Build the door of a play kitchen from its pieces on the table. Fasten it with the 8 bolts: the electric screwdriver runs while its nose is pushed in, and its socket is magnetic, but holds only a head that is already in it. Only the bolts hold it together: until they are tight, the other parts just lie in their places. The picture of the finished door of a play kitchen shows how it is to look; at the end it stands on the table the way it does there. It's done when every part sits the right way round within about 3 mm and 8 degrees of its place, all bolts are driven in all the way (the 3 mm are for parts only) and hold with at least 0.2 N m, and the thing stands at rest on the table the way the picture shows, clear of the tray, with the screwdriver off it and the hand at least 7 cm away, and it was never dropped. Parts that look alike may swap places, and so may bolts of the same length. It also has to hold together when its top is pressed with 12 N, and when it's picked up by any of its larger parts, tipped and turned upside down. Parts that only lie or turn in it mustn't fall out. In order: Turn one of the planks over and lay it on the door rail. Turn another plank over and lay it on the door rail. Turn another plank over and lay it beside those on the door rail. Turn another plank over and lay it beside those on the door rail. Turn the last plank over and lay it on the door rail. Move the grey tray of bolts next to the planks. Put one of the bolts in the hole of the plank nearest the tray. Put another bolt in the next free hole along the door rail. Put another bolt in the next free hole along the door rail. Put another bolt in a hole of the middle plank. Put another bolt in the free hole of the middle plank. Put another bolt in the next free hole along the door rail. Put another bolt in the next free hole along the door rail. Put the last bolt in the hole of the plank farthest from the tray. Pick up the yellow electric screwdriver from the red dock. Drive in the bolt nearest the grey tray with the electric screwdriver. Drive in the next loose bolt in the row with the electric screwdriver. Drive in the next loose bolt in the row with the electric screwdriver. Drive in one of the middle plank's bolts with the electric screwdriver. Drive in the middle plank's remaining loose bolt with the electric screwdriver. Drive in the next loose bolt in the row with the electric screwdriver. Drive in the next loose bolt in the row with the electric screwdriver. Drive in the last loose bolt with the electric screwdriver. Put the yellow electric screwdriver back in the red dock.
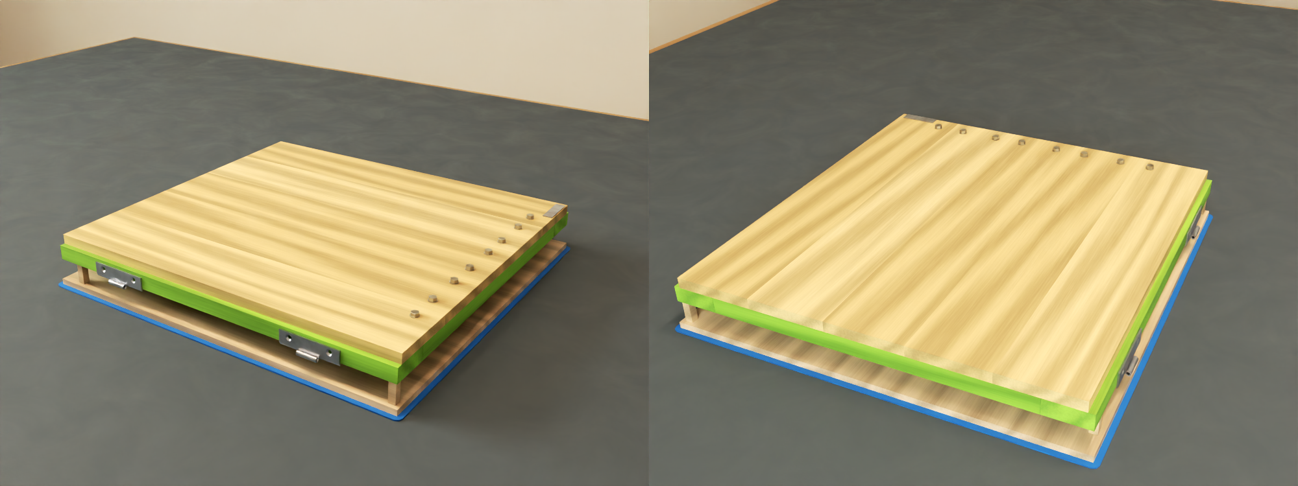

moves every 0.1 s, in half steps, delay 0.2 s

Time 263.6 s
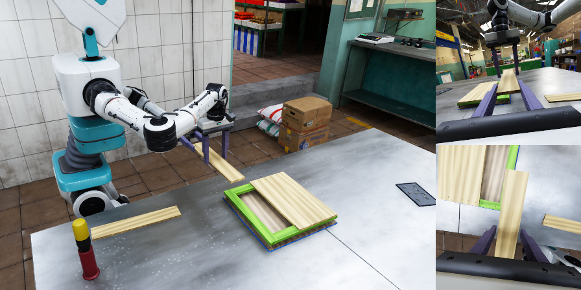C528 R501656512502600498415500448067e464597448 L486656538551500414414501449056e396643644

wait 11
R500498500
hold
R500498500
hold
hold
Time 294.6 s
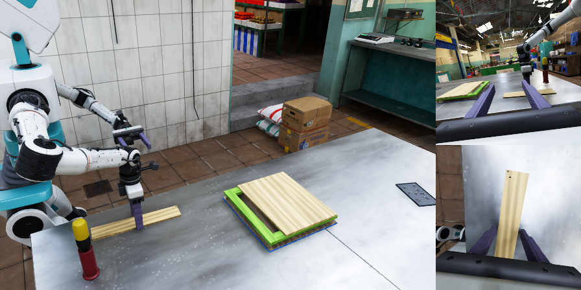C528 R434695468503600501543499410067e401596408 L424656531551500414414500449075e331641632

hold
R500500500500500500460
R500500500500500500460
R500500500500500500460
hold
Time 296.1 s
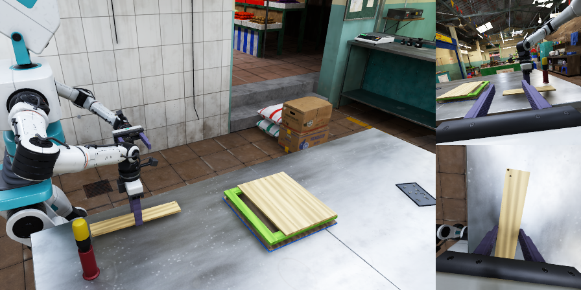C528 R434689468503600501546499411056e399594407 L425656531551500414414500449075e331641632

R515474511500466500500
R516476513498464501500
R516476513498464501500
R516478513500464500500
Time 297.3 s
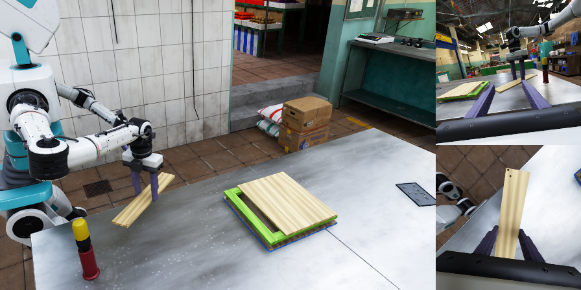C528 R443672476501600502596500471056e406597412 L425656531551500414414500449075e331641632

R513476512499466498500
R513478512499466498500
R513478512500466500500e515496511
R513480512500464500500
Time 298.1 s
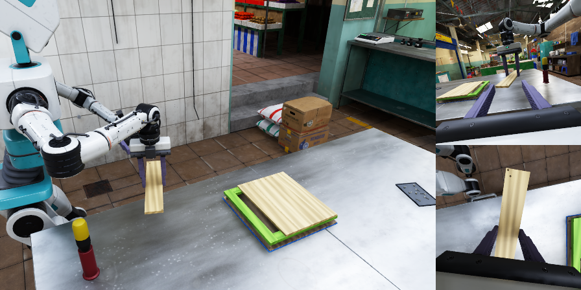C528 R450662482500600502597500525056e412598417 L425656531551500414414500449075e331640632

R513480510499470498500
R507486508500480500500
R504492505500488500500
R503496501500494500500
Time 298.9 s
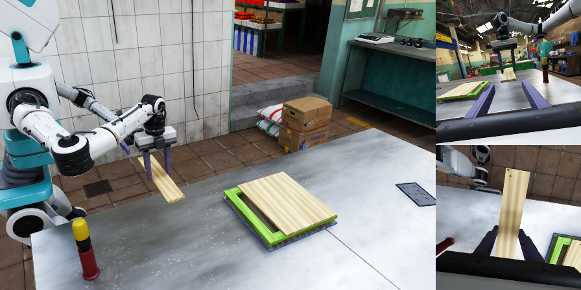C528 R453657485500600501586500551056e415599420 L425656531551500414414500449075e331640632

B505500500
B516500500
B531500500
B544500501
R503502503 L503502503 B553500501
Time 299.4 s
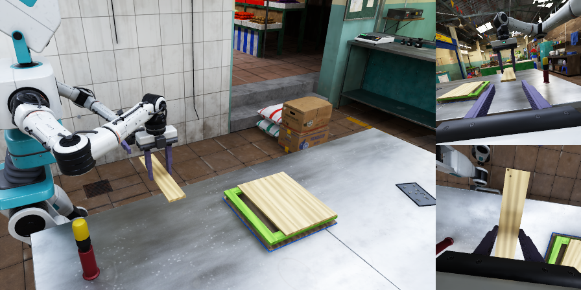C528 R456656487500600502586499551056e420599423 L428656533551500414414501449075e337640635

B557500501
B557500501
B552500501
B542500500
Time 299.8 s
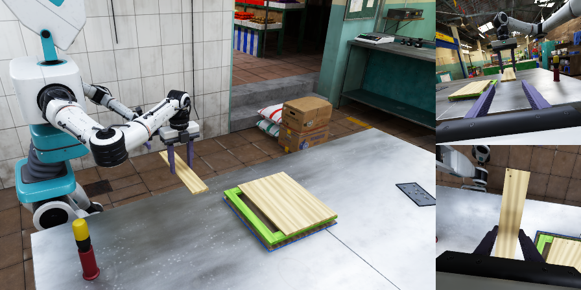C528 R477657499500600501586500551056e442599436 L449656545551500414414500449075e357640648

B528500500
L497498497 B513500500
hold
hold
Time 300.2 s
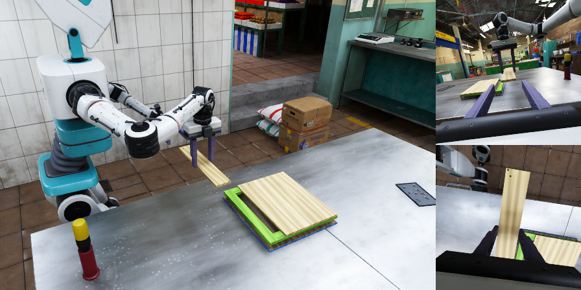C528 R491657508499600501586500551056e454599443 L463656554551500414414500449075e369640655

hold
hold
hold
hold
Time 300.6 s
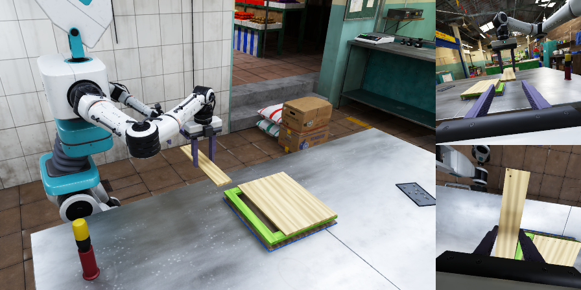C528 R491657507500600501586499551056e453599442 L462656554551500414414500449075e369640654

hold
hold
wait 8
L505500491
L512500480
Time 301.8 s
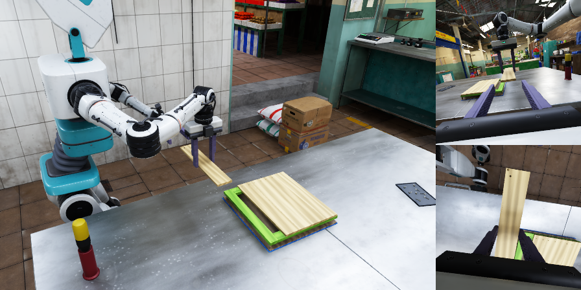C528 R491657508500600501586500551056e453599443 L463656554551500414414500449075e369640655

L522502463500502500500
L533504448498504501500
L534504444
L531504447
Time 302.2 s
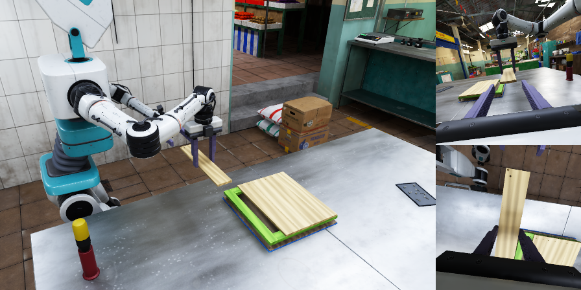C528 R491657508500600501586500551056e453599443 L467656546550499413413500450075e375642649

L527502453
L522500459
L518500469
L513500480
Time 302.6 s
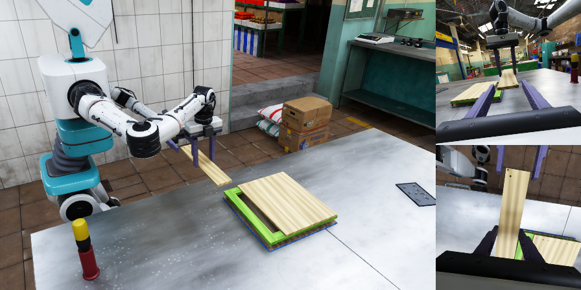C528 R491657508500600501586500551056e453599443 L473657535550499413413500450075e382643640

L506500489
L503500497
hold
L500500500500500500460
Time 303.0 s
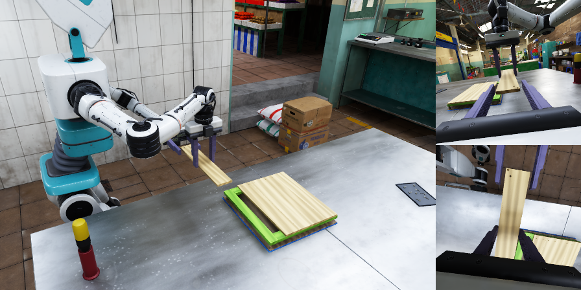C528 R491657508500600501586500551056e453599443 L475657533550499413413500450075e384644637

L500500500500500500460
L500500500500500500460
hold
L499498498500500500490
L499498498500500500490
L500500500500500500490
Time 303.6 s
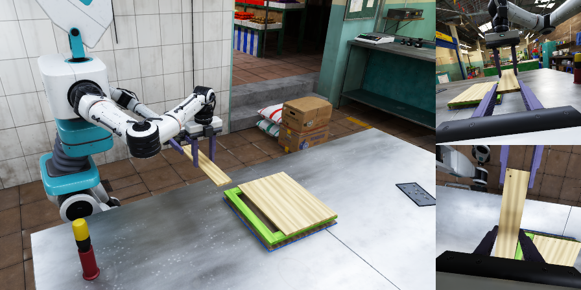C528 R491657508500600501586500551056e453599443 L475657533550499413413500450056e384644637

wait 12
R500500500500500500524
hold
hold
hold
hold
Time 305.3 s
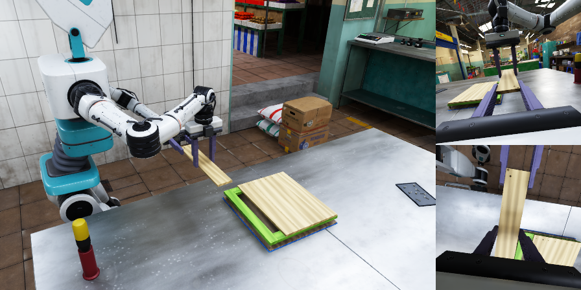C528 R491657508500600501586500551056e453599443 L475657533550499413413500450056e384644637

hold
hold
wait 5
R500490500
R500474500
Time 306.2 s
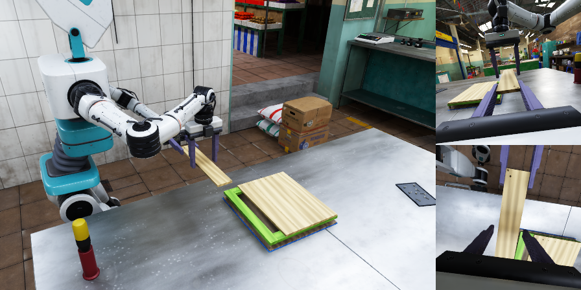C528 R491657508500600501586500551080e453599443 L475657533550500413413500450056e385643637

R500458500
R500448500500502500500
R500456500498502501500 L498498501496500506500
R497476499497502499500 L498500501489500515500
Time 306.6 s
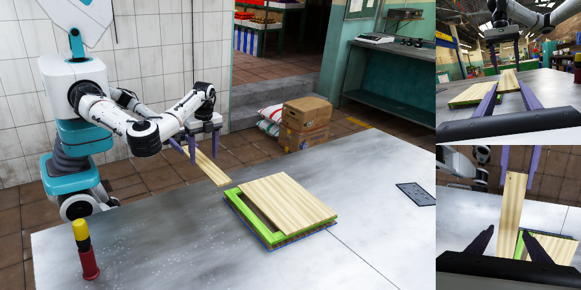C528 R491650507500600501586499551080e454597443 L475657533550500413413500450056e385643637

L500500500478502532500
R500498500 L500500500467502554500
L502498499462500567500e514478509
L502500499460500572500
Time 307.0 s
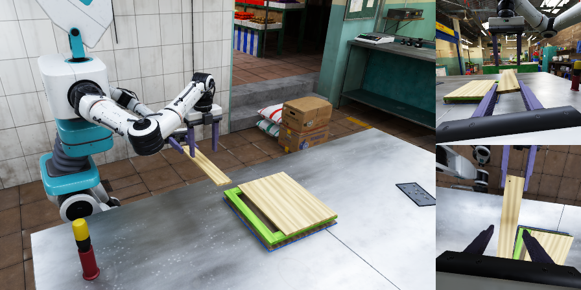C528 R491645507501600500587499550080e455597444 L475657533550499413414484451056e385643638

L500500500458502573500
L500498500456502573500
L499500498457500575500
L499500498457500575500
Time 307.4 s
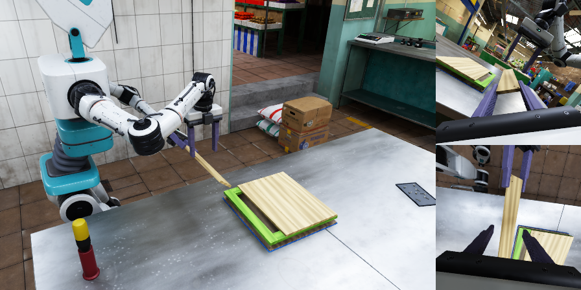C528 R491645507500600500587499550080e455597444 L476657533549499413443424468056e388637640

L498498501456502573500
L500498500456502573500
L500500500456502573500e516474502
L500498500456502573500
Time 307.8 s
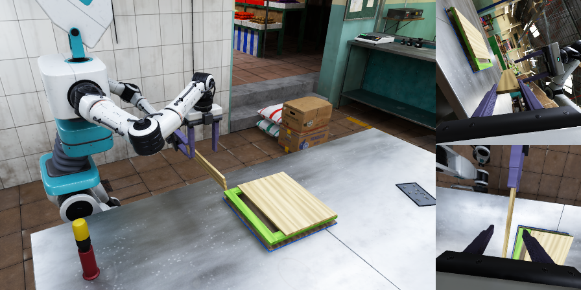C528 R491645507500600500587499550080e455597444 L476656533549499413496400499056e391634640

L501498502458500574500
L500500500458500574500
L500500500456502573500
L500500500456502573500
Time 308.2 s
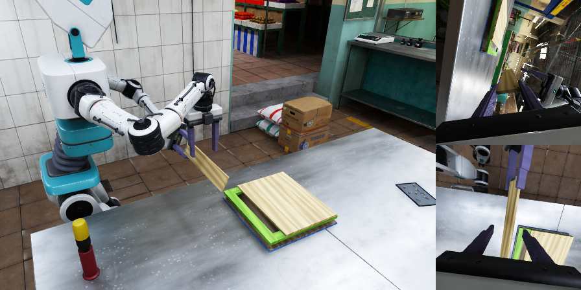C528 R491645508500600500587499550080e455597444 L476656533550499413550418530056e394629641

L500500500458502573500
L499498498459502570500e516474498
L500500500467502558500
R500500500 L500500500477500539500
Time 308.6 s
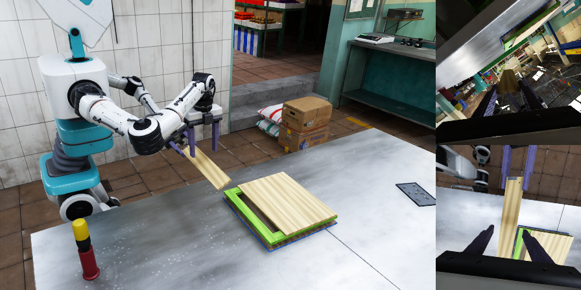C528 R491645507500600500587499550080e455597444 L476657533550498413582470548056e397624640

L499498498487500520500
L499498498495500509500
hold
hold
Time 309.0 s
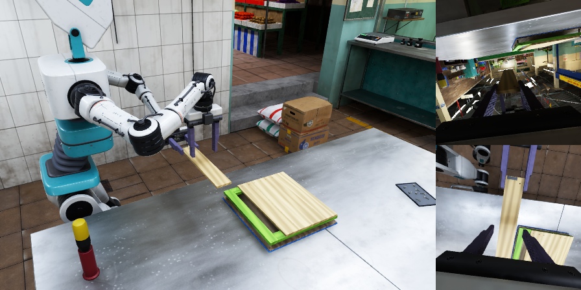C528 R491645508500600500587499550080e455597444 L476657533550499413587500550056e398622640

hold
hold
hold
hold
hold
hold
L500500500
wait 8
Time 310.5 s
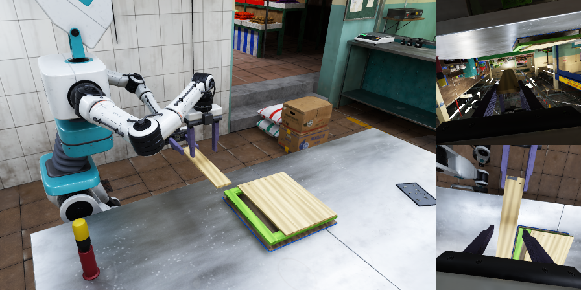C528 R491645507500600500587499550080e455597444 L476657533550499413587500550056e398622640

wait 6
R500502500500500500488
R500510500501500502500
R499522498
R499534498501500502500
R499540498503500501500
R500536500
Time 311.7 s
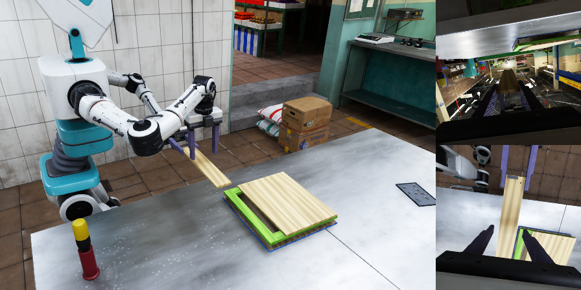C528 R491650507499600501587500550068e454598443 L476657533550499413587500550056e398622640

R500526500
R500516500
R500508500
hold
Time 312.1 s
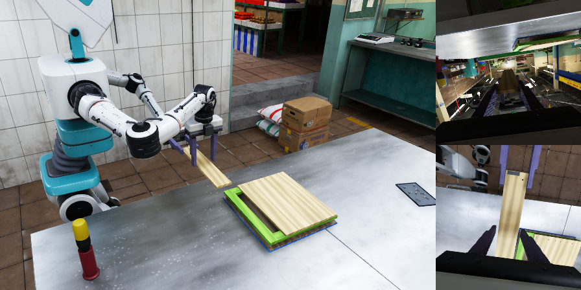C528 R491656507499600502587500550068e453599442 L476657533550499413587500550056e398622640

hold
R500500500
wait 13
R500500500500500500460
R500500500500500500460
R500500500500500500460
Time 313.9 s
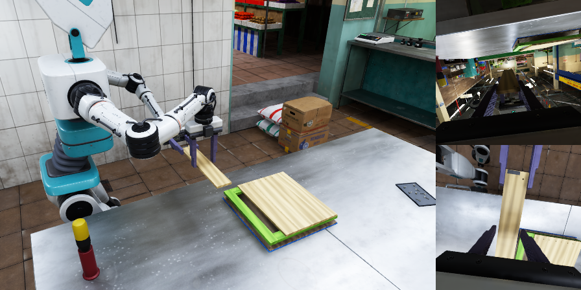C528 R491656507499600502587500550068e453599442 L476657533550499413587500550056e398622640

R500500500500500500460
R500500500500500500490
R500500500500500500490
R500500500500500500490
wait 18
L500500500498500501520
hold
hold
hold
